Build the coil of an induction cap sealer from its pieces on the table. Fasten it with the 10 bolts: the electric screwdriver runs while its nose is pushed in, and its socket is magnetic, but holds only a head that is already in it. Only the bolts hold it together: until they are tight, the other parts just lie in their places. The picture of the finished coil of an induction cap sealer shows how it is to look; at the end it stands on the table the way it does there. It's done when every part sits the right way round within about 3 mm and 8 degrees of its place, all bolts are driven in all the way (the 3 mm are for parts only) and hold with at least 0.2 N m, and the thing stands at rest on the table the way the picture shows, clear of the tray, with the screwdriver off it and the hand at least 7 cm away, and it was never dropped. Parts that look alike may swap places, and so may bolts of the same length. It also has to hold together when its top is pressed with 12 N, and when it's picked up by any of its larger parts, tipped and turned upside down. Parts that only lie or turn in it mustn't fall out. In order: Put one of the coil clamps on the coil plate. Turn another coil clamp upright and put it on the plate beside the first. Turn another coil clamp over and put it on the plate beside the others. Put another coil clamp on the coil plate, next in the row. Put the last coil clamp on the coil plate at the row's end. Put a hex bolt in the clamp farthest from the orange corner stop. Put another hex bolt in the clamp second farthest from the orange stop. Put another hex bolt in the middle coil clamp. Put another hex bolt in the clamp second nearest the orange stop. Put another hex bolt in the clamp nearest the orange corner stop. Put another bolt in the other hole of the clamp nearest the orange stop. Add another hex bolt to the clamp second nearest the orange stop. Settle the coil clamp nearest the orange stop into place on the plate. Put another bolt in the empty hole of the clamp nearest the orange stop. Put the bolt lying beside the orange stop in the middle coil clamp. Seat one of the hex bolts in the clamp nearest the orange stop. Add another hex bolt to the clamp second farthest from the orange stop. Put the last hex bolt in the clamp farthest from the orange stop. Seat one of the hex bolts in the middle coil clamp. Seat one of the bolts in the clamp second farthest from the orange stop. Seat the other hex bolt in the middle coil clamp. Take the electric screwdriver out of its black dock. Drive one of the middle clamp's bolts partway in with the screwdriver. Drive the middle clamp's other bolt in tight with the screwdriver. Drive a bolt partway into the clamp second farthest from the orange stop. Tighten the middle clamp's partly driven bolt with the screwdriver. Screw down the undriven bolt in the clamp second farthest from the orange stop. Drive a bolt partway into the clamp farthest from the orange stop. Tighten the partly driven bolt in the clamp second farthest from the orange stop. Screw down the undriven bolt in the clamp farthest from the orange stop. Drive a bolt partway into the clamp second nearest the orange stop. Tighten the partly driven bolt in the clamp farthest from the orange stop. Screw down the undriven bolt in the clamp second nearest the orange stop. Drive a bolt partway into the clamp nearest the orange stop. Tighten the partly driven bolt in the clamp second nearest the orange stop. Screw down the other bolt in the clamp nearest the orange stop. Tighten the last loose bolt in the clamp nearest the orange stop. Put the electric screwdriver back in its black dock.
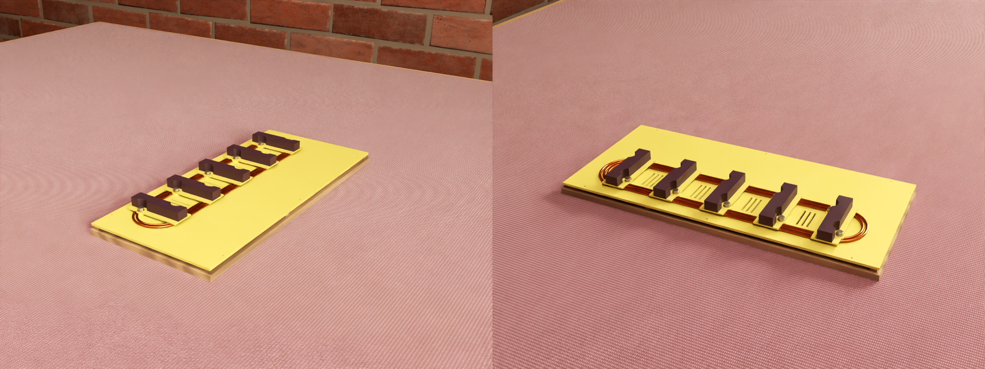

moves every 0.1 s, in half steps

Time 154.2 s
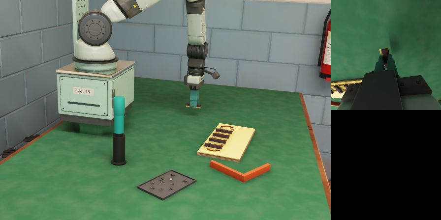C518 R535624658500600500532500595013e516492627

R560502420
R562504419500502500500
R562506419500504500500
R560506420
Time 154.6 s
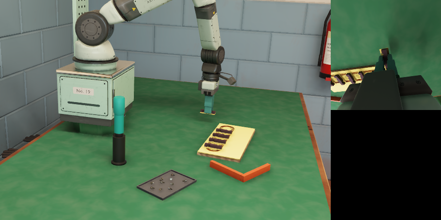C518 R549625640500600500533500594013e519496610

R558510420500502498500
R558512418
R552516429
R536522451
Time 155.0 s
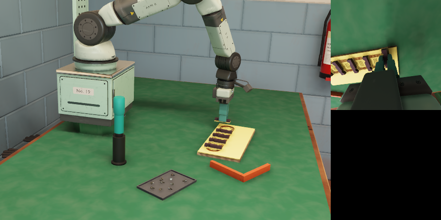C518 R561627623501600500534500594013e521503596

R520522474
R510518488
R504510497
R500504500
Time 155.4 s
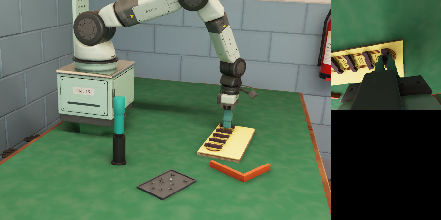C518 R564631620501600500534500594013e522507594

hold
hold
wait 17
R502502502
R502504502
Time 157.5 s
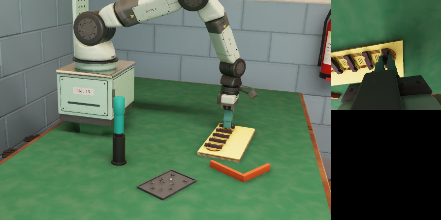C518 R564631620501600500534500594013e522507594

hold
hold
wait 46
R500500500500500502515
R500500500500500502508
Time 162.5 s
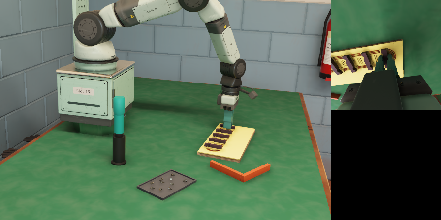C518 R564632620500600500534500594013e522508594

hold
hold
hold
R500490500
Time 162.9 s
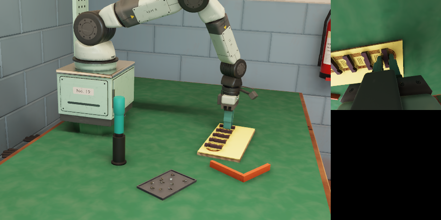C518 R564631620500600500534500594021e522508594

R500480498500502498500
R492472479500510498500
R479468455498522498503
R473474444498538498500
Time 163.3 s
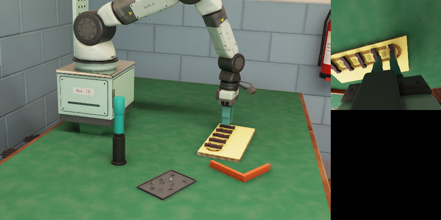C518 R561625613502600499545501589024e519502592

R471482444497552496505
R474490450497558496500
R478494457497558496506
R478494459495560497500
